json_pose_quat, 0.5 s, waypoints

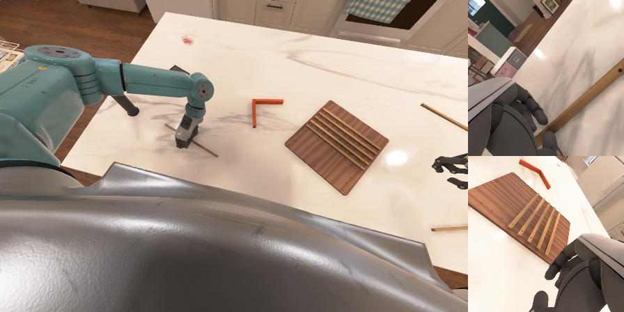R 398 -559 93, 0 0 -100, 64 77 0, 10, tips 17 29 107, 17 65 108, 6 43 74. L 357 248 -2, -2 0 -100, 95 -31 -2, 5, tips 18 -33 105, 18 -63 108, 6 -44 74. Base. Head 15 69. Camera 133 14 549, 35 9 -93, 25 -97 0
{"right": {"position": [0.398, -0.559, 0.093], "rotation": [0.003, -0.343, -0.939, 0.000], "gripper": 0.010, "thumb": [0.017, 0.029, 0.107], "index": [0.017, 0.065, 0.108], "middle": [0.006, 0.043, 0.074]}, "left": {"position": [0.357, 0.248, -0.002], "rotation": [0.007, -0.810, -0.586, 0.006], "gripper": 0.005, "thumb": [0.018, -0.033, 0.105], "index": [0.018, -0.063, 0.108], "middle": [0.006, -0.044, 0.074]}, "base": [0.000, 0.000, 0.000], "head": [0.254, 1.200]}

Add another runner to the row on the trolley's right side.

{"right": {"position": [0.398, -0.558, 0.094], "rotation": [0.002, -0.337, -0.942, 0.000], "gripper": 0.009, "thumb": [0.017, 0.030, 0.107]}, "left": {"position": [0.362, 0.247, -0.005], "rotation": [0.000, -0.810, -0.586, -0.001], "gripper": 0.006, "thumb": [0.018, -0.030, 0.107], "index": [0.017, -0.061, 0.108], "middle": [0.007, -0.043, 0.074]}}
